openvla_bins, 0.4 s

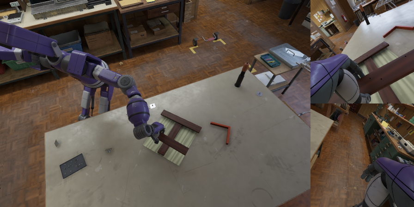R -992 82 1048, 5 61 79, -6 80 -60, 68, tips 15 5 124, 21 88 126, 4 88 125, -13 89 122. L 26 195 1093, 12 64 76, -53 69 -49, 42, tips 15 -22 124, 21 -78 125, 4 -79 125, -13 -80 122. Base. Camera 1119, -5 -61 -79

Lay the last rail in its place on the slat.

128 128 128 128 128 128 181 128 128 128 128 128 128 128 128 128 128 128 128 123 152 143 123 132 125 72 128 128 128 128 128 128 128 128 128 128 128 128 128 128 128
